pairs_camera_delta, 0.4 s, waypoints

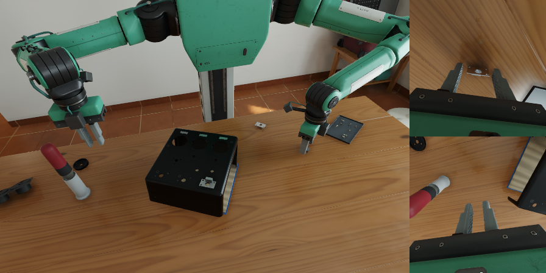R -297 11 605, 8 74 67, 98 -17 7, 19. L 370 32 814, 8 74 67, 65 -55 53, 54. Camera 624, -8 -74 -67

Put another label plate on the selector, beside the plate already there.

R: position x=+0 y=+0 z=+0 | L: position x=+0 y=+5 z=+6 rotation rx=-0.1 ry=+0.0 rz=+0.0
